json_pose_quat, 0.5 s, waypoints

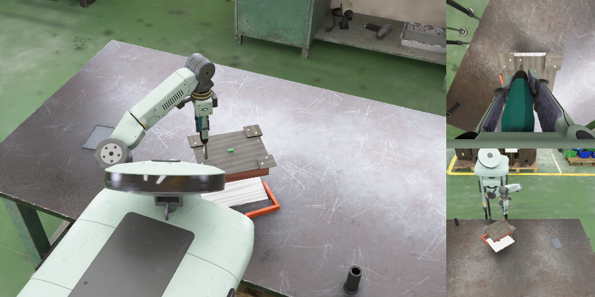R 662 157 337, 0 -1 -100, 81 59 -1, 27. Base. Camera -468 -399 1448, 67 29 -69, 39 -92 -1
{"arm": {"position": [0.662, 0.157, 0.337], "rotation": [0.001, 0.455, 0.891, -0.004], "gripper": 0.027}, "base": [0.000, 0.000, 0.000]}

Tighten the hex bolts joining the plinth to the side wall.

{"arm": {"position": [0.662, 0.157, 0.338], "gripper": 0.000}}
